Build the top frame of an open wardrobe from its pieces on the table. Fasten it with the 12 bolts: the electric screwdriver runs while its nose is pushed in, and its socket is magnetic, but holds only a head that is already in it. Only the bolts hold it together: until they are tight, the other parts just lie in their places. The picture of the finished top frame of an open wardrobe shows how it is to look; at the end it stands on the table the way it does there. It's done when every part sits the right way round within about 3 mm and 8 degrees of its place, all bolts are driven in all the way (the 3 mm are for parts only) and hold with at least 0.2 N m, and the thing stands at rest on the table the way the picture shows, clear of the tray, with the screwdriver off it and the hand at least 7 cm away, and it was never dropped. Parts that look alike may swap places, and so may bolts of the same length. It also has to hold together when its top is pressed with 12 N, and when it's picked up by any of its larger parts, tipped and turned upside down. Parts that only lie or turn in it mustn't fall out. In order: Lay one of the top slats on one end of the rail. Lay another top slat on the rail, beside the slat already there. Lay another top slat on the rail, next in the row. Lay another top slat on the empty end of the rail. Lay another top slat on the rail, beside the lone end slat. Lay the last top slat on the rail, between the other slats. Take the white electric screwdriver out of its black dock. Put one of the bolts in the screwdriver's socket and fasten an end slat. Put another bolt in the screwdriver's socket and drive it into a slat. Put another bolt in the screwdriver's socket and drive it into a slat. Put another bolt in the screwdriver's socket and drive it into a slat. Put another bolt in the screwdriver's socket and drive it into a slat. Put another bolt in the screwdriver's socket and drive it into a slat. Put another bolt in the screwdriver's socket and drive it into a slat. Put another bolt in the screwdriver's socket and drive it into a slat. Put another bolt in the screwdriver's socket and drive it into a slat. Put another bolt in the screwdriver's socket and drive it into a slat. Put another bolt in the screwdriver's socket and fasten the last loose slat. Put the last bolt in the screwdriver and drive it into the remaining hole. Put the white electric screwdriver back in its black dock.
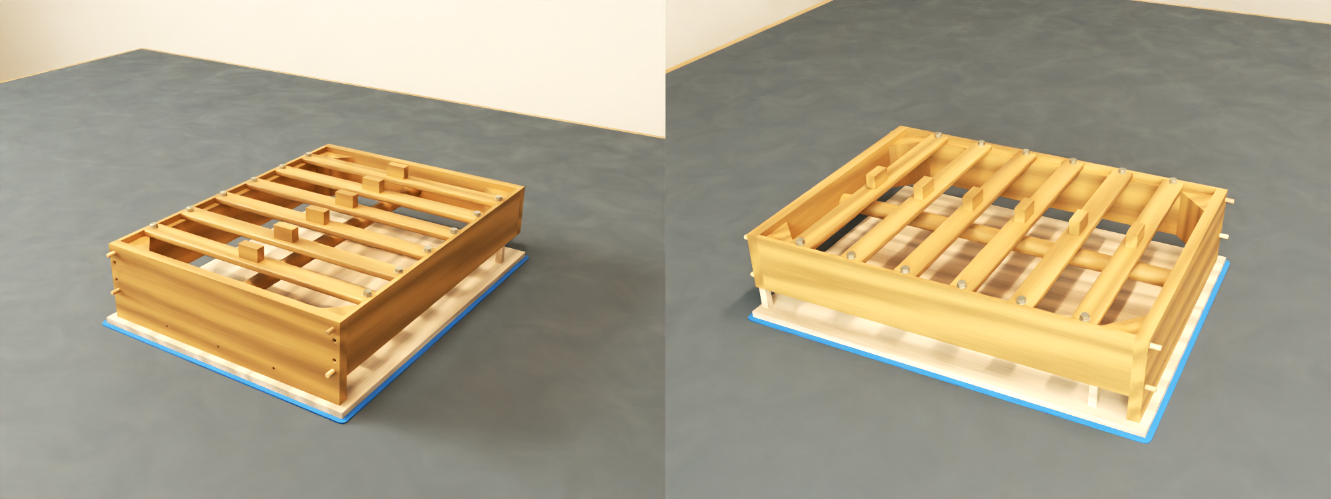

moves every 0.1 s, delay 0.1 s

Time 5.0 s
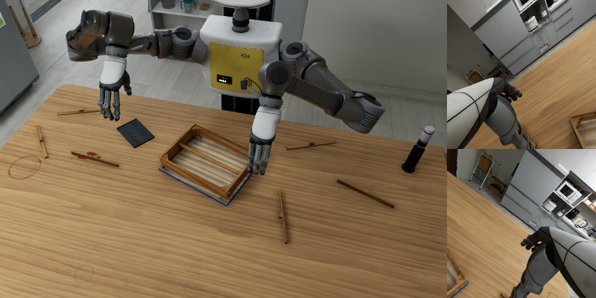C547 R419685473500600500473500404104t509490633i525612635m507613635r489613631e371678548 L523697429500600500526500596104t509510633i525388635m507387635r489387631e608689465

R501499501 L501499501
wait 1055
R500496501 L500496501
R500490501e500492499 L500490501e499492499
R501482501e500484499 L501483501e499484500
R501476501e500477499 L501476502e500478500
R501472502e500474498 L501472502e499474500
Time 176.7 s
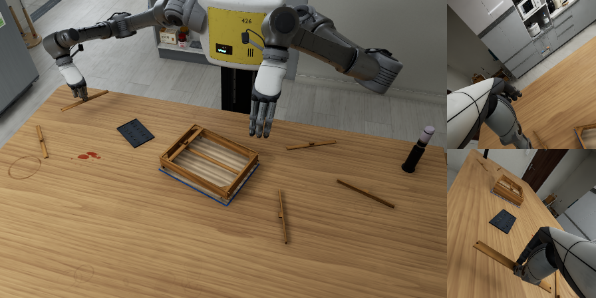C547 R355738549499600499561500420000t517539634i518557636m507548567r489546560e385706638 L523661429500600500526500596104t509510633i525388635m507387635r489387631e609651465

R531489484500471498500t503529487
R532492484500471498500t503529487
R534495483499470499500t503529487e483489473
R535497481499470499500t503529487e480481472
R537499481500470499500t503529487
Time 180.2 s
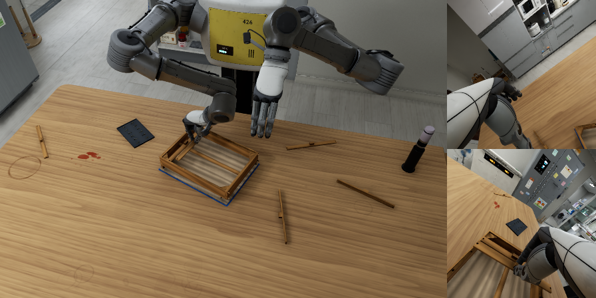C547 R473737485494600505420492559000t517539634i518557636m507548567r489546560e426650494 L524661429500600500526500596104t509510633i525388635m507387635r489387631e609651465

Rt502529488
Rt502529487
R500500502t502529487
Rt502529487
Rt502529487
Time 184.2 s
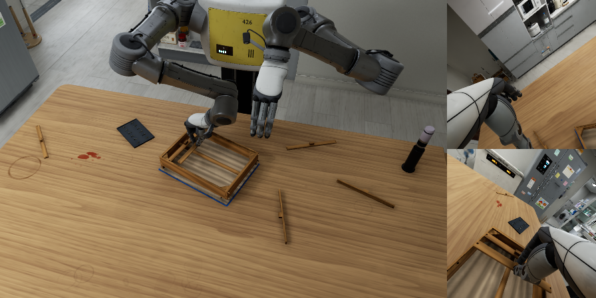C547 R473740484494600504419493559000t517540634i518557636m507548567r489546560e427652493 L524661429500600500526500596104t509510633i525388635m507387635r489387631e609651465

R497503501502500497500t501528488
R495506501503501496500t501529488
R496506500502501497500t501529488
R497504500t501529488
R499502500t501529487
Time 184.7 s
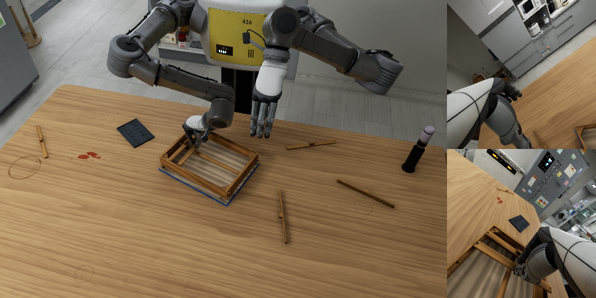C547 R472742484498600508420494559000t517539634i518557636m507548567r489546560e424654494 L524661429500600500526500596104t509510633i525388635m507387635r489387631e609651465

R499501500499500500500t501529487
R499501500498500501500t501529487
R499501501498500502500t501529487
R500501502498500501500t501529488
R500502502498500501500t501529488
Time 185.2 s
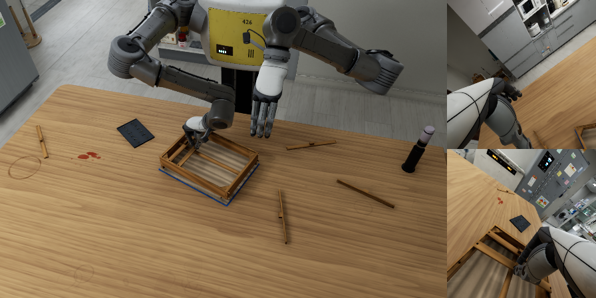C547 R472743483497600506420494559000t517539634i518557636m507548567r489546560e425655494 L524661429500600500526500596104t509510633i525388635m507387635r489387631e609651465

Rt501529487
R500501502t501529487
Rt501529487
Rt501529487
Rt501529487
Rt501529487
Rt501528487
Rt501528487
Rt501528488
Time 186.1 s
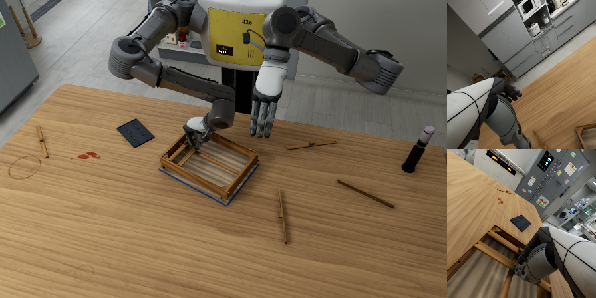C547 R472744484496600504420494559000t517540634i518557636m507548567r489546560e425655493 L524661429500600500526500596104t509510633i525388635m507387635r489387631e609651465

Rt501528488
Rt501529488
Rt501529488
Rt501529488
Rt501529488
Rt501529487
Rt501529487
Rt501529487
Rt501529487
Rt501529487
Rt501529487
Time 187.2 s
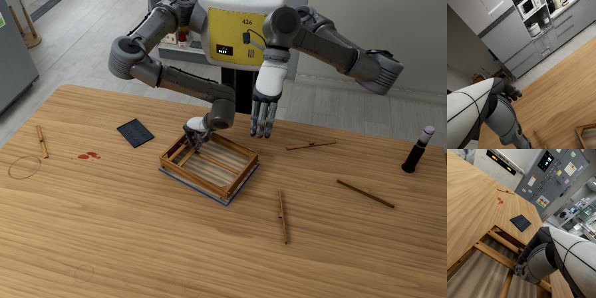C547 R472744484496600504420494559000t517540634i518557636m507548567r489546560e425655493 L524661429500600500526500596104t509510633i525388635m507387635r489387631e609651465

Rt501528487
Rt501528487
Rt501528488
Rt501528488
Rt501528488
Rt501529488
Rt501529488
Rt501529488
Rt501529487
Rt501529487
Rt501529487
Rt500529487
Rt500529487
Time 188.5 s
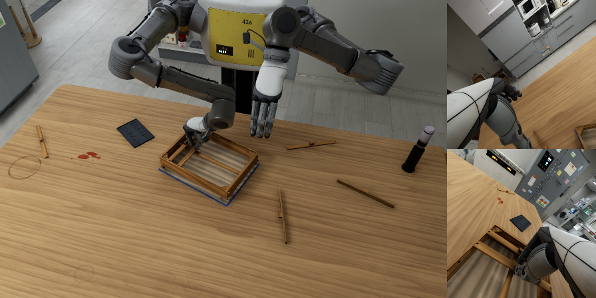C547 R472744484496600504420494559000t517539634i518557636m507548567r489546560e425655493 L524661429500600500526500596104t509510633i525388635m507387635r489387631e609651465

Rt500529487
Rt500529487
Rt500528487
Rt500528487
Rt500528488
Rt500528488
Rt500528488
Rt500529488
Rt500529488
Rt500529488
R499499502t500529487
R498499502t500529487
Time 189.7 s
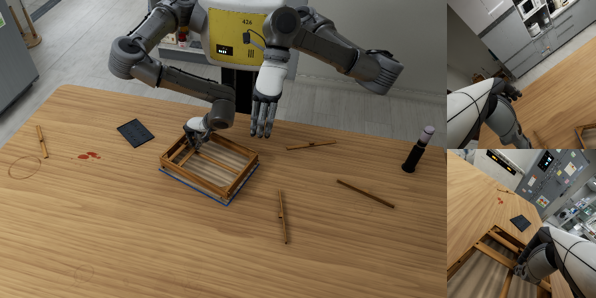C547 R472744484496600504420494559000t517539634i518557636m507548567r489546560e425655493 L524661429500600500526500596104t509510633i525388635m507387635r489387631e609651465

Rt500529487
Rt500529487
R499500501t500529487
R499501501t500529487
Rt500528487
R500501502t500521492i504479490
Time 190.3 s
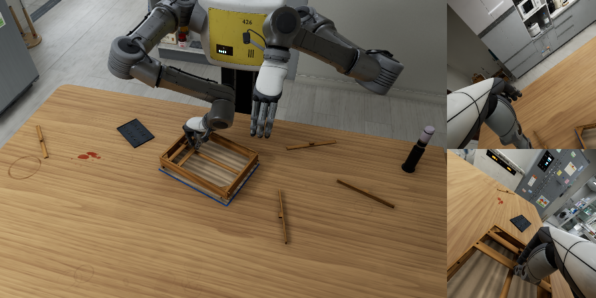C547 R472744484496600504420494559000t517539634i518557636m507548567r489546560e425655494 L524661429500600500526500596104t509510633i525388635m507387635r489387631e609651465

Rt500506498i501494498
Rt500499500i500501500
hold
Rt500499500i500501500
R499500501
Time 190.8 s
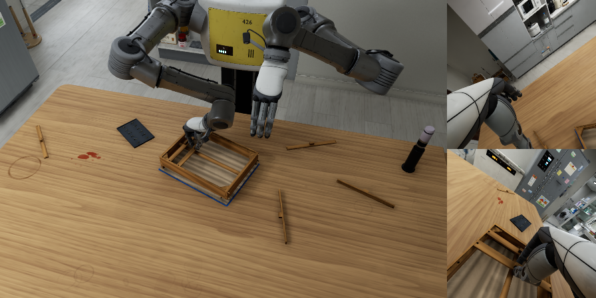C547 R472744484496600504420494559000t516537634i518559636m507548567r489546560e425655494 L524661429500600500526500596104t509510633i525388635m507387635r489387631e609651465

Rt500499500i500502500
Rt499495500i499508499m500500502r500499503
Rt498491500i498512499m500497505r500498506
Rt499494500i499509500m500499507r500498508
Rt500498500m500500504r500498507
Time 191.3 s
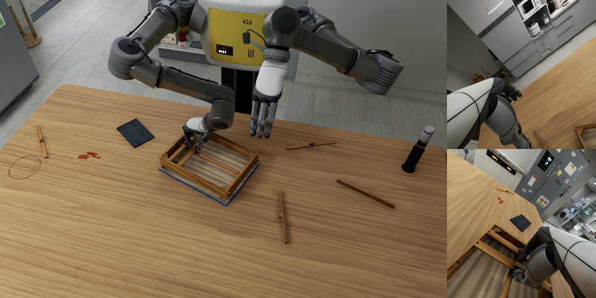C547 R472745484496600504420494559011t515530634i517568635m507546571r489545564e425656494 L524661429500600500526500596104t509510633i525388635m507387635r489387631e609651465

Rt500502500m500500502r500499505
Rm500500502
hold
Rm500500502
Ri500499500m500500502
Rm500500502
Rm500500502
Rm499500502r500500501
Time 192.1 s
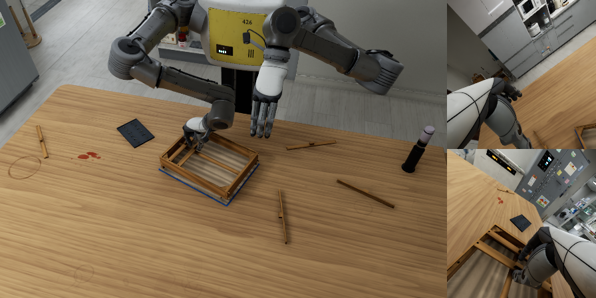C547 R472744484496600504420494559011t515531634i517570636m507546578r489543571e425656494 L524661429500600500526500596104t509510633i525388635m507387635r489387631e609651465

Rm499500502
Rm500501502
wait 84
R499496501e502495500
R499488501 Le499500500
R498478500
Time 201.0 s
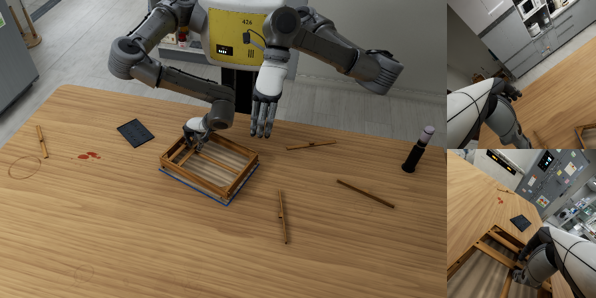C547 R472744484496600504420494559012t515531634i517570636m507547580r489543572e425655494 L524661429500600500526500596104t509510633i525388635m507387635r489387631e609652465

R494471499
R489468499
R484465497e487474509
R482463495i499501500e489467510
R482462496
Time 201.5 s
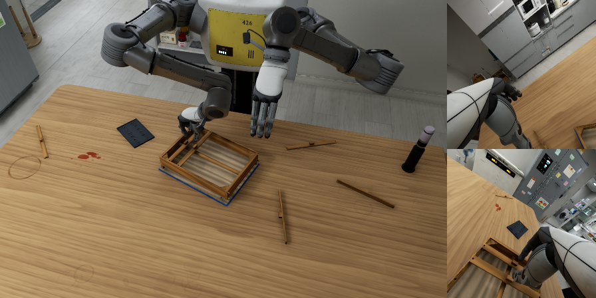C547 R468730483496600504420495559012t515531634i517570636m507547580r489543572e421644497 L524661429500600500526500596104t509510633i525388635m507387635r489387631e609651465

R484466497
R487473497
R491483498
R496492500
hold
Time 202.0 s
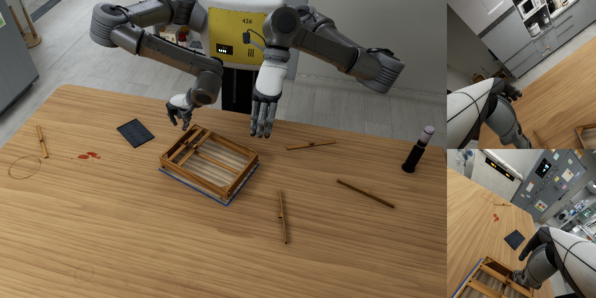C547 R461715481496600504420495559012t515531634i516571636m507547580r489543572e415632502 L524661429500600500526500596104t509510633i525388635m507387635r489387631e610650466

hold
hold
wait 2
R499500500499501500500
R500501499497504500500
R500503496494507499500e494508501
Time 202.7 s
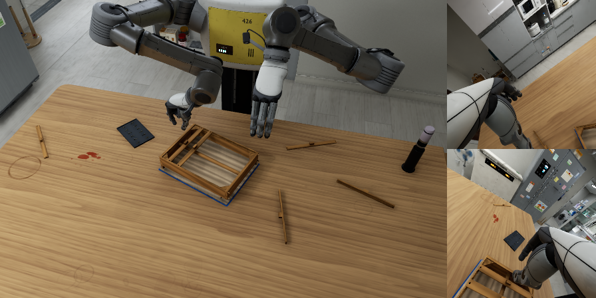C547 R460715480496600504420494560012t515531634i516571636m507547580r489543572e415632502 L524661429500600500526500596104t509510633i525388635m507387635r489387631e610650465

R500505494492510498500e489515502
R498507492490514497500e485520503
R497508489488519496500e482524504
R495508487486524496500e479528506
R492509486485528496500e476532509
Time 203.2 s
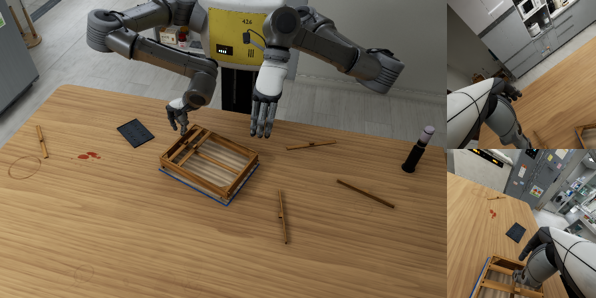C547 R460718476499599490435507575012t515531634i516571636m507547580r489543572e410639503 L524661429500600500526500596104t509510633i525388635m507387635r489387631e609651465

R489510485485533496500e474535512
R484510484484538495500e472537515
R478511484484543496500e470539520 Le498502499
R471512485485548496500e469541524
R464513487487552496500e469544529
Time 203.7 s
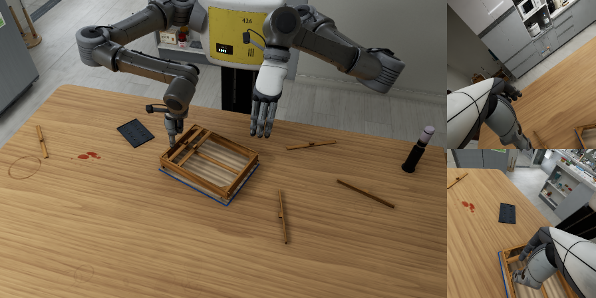C547 R453722466491594466491533594012t515531634i516571636m507547580r489543572e396656510 L524660429500600500526500596104t509510633i525388635m507387635r489387631e610650465

R458511489488556496500e470541534
R451514494490560497500e471540539
R444515499491563497500e472538543
R439516503492565497500e473537547
R434514507493565497500e476533550
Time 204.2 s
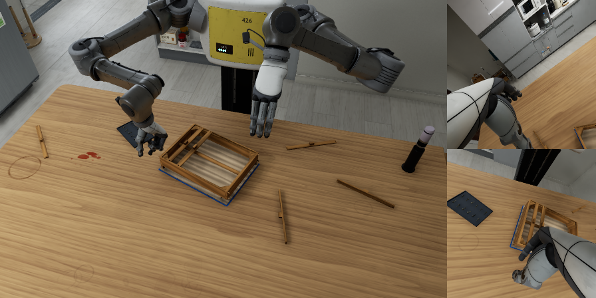C547 R429729461462589474574546548012t515531634i516571636m507547580r489543572e381676529 L524661429500600500527500596104t509510633i525388635m507387635r489387631e610650465

R430513512494566496500e479528552
R427512518495567496500e481523555
R426510522495566497500e484518554
R425507525494564498500e487514553
R425504528493562498500e489510553
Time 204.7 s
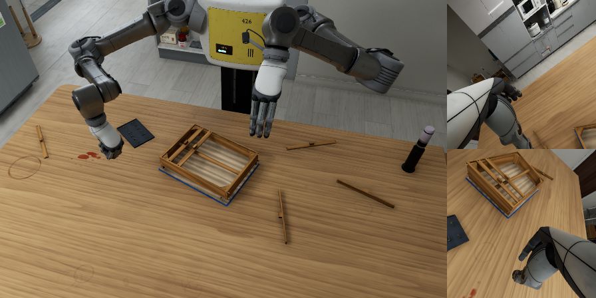C547 R393736469462591516573540445012t515531634i516571636m507547580r489543572e370689556 L523661429500600500526500596104t509510633i525388635m507387635r489387631e610651465

R425500531492560499500
R426497533492557500500e493501548
R428494535491553501500
R432493536490549502500
R436490537490545503500
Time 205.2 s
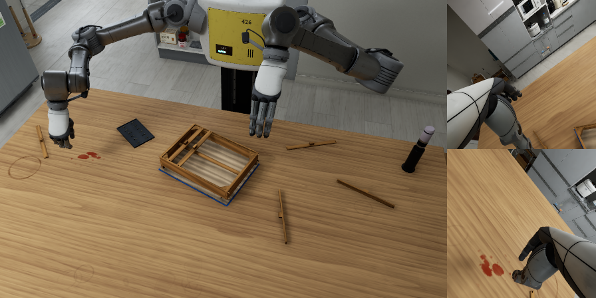C547 R352736487495596527479526406012t515531634i516571636m507547580r489543572e365689588 L523661429500600500526500596104t509510633i525388635m507387635r489387631e609651465

R441489536490541503500
R446486535491536504500
R453486532491531504500e501492523
R460485528492527505500
R467486524493522505500e501491515
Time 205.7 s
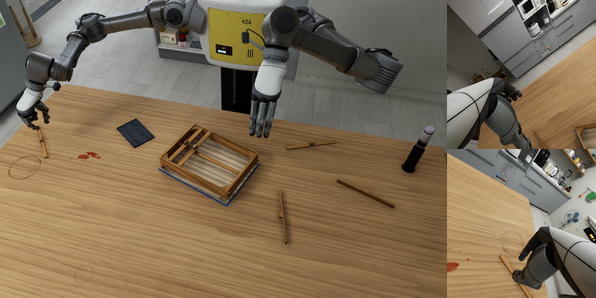C547 R326731503504599511427511432012t515531634i516571636m507547580r489543572e365686601 L523661429500600500526500596104t509510633i525388635m507387635r489387631e609651465

R475488519494517504500
R482489514495512503500e500493508
R489493510497508502500
R494495506499504502500
R498497503499502501500
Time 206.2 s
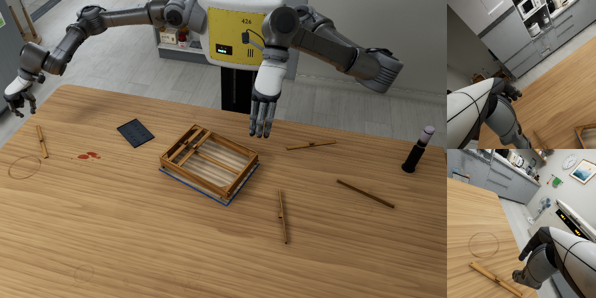C547 R313725511501600500411501455012t515531634i516571636m507547580r489543572e365682607 L523661429500600500526500596104t509510633i525388635m507387635r489387631e609651465

hold
R502499501
hold
hold
hold
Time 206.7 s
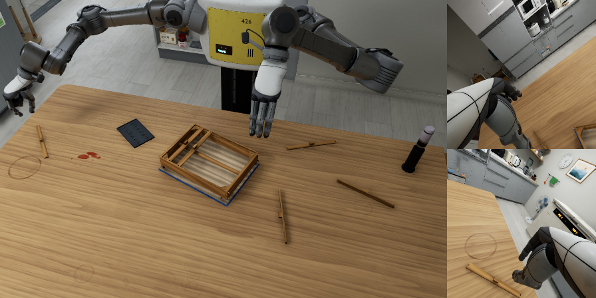C547 R312725512500600499410500457012t515531634i516571636m507547580r489543572e365682608 L523661429500600500526500596104t509510633i525388635m507387635r489387631e609651465

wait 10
R501500501
R501508501
R502518500
R502531501
R502540501
R502544501
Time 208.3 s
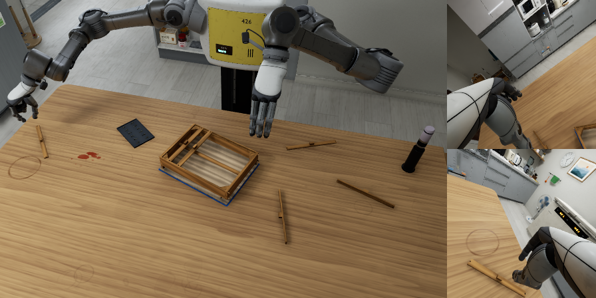C547 R312735512500600500410500457012t515531634i516571636m507547580r489543572e366687607 L523661429500600500526500596104t509510633i525388635m507387635r489387631e609651465

R502541501500499501500
R502532501
R502522501e503511496
R502510501500500500500
hold
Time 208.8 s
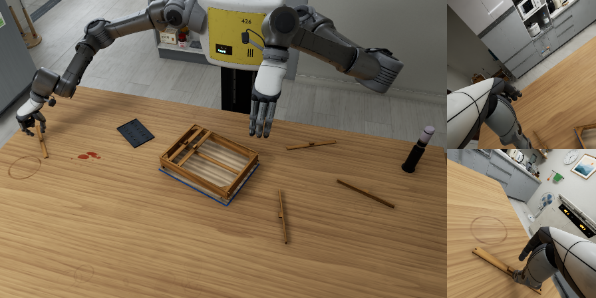C547 R313752512500600500410500456012t515531634i516571636m507547580r489543572e369697606 L523661429500600500526500596104t509510633i525388635m507387635r489387631e609651465

hold
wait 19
R501501501
R501506501500501500500
R501511501
R501513501
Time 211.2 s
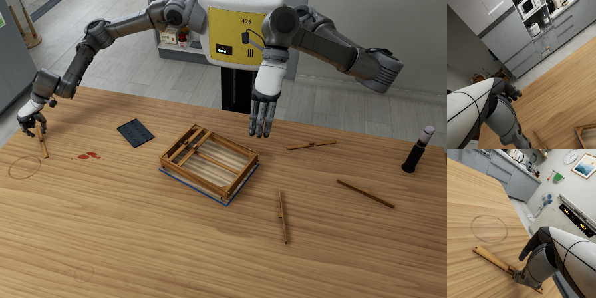C547 R313753512500600500410500456012t515531634i516571636m507547580r489543572e369698606 L523661429500600500526500596104t509510633i525388635m507387635r489387631e609651465

R501512500
R501510500
R501507500
R502503501
hold
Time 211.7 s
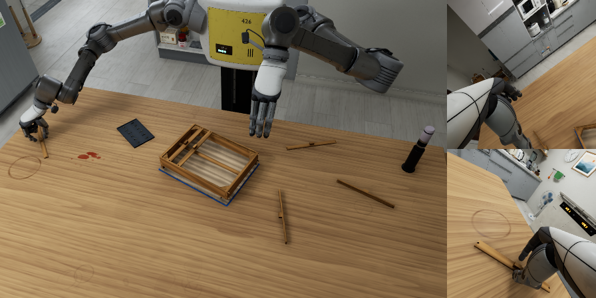C547 R313760512500600500410500457012t515531634i516571636m507547580r489543572e371702605 L523661429500600500526500596104t509510633i525388635m507387635r489387631e609651465

R501499501
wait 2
Rt500502500i500497500
Rt501505500i501494500
Ri501494500
Rt501504500i501494500
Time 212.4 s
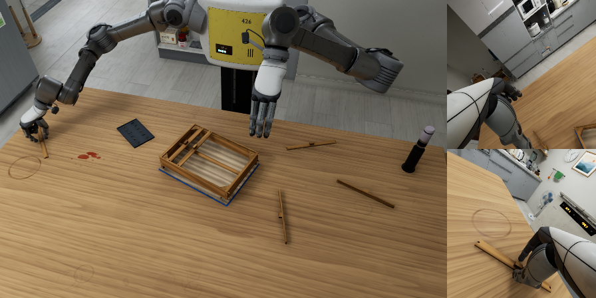C547 R313760512500600500410500457009t516533634i516568636m507547580r489543572e371702605 L523661429500600500526500596104t509510633i525388635m507387635r489387631e609651465

Rt501504500i501494500
Rt501504500i501494500
Rt501504500i501494500
Rt500501499i500494499
Rt501512496i502486495m500500498r500500498
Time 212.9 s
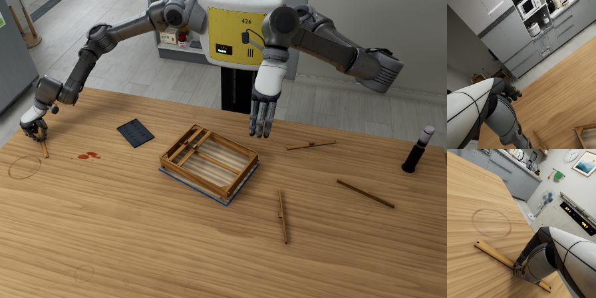C547 R313760512500600500410500457000t517539635i518560637m507547580r489543572e371702605 L523661429500600500526500596104t509510633i525388635m507387635r489387631e609651465

Rt502523491i504477489m500500496r500500497
Rt503530487i505473485r500500497
Rt503529487i505474486m500500497r500500497
Rt503530487i505473486m500500497r500500497
Rt503529488m500500497r500500497
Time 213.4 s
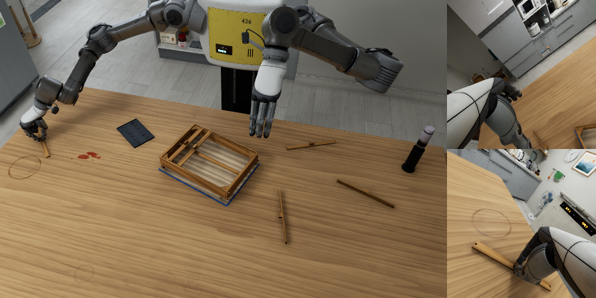C547 R313760512500600500410500457000t517540634i518557635m507547576r489543568e371702605 L523661429500600500526500596104t509510633i525388635m507387635r489387631e609651465

Rt503529488m500500497r500501497
Rt503529488m500500497r500501497
Rt503528487m500500497r500501497
Rt503528487m500500497r500501497
Rt503528487m500500497
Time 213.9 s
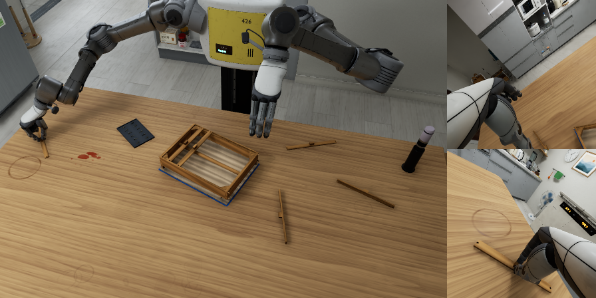C547 R313760512500600500410500457000t517540634i518558635m507548571r489544563e371702605 L523661429500600500526500596104t509510633i525388635m507387635r489387631e609651465

Rt503528487i506471485m500501498r500501498
Rt503528487r500502499
Rt503528488m500501499
Rt503528488
Rt503528487
Rt503528487
Rt503528487
Rt503528487
Rt503528488
Rt503528488
Rt503528488
Rt503528487
Rt503528487
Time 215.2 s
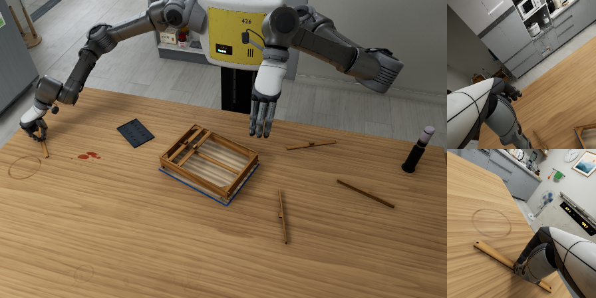C547 R313760512500600500410500457000t517540634i518558635m507549568r489547560e371702605 L523661429500600500526500596104t509510633i525388635m507387635r489387631e609651465

Rt503528487
Rt503528487
Rt503528488
Rt503528488
Rt503528488
Rt503528487
Rt503528487
Rt503528487
R502491501t503528487
R503482500t502528488
R509473499500496500500t502528488
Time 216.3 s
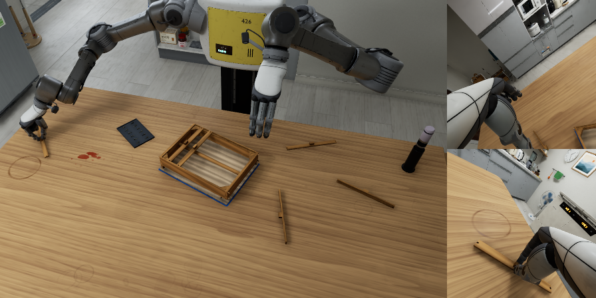C547 R313758512500600500410500457000t517541634i518558635m507549568r489547560e371702605 L523661429500600500526500596104t509510633i525388635m507387635r489387631e609651465

R517468498500491501500t502528487
R527463495499487501500t502528487
R534459492499484500500t502528487
R540462487500482500500t502528487
R544469482500481500500t502528488e494477501
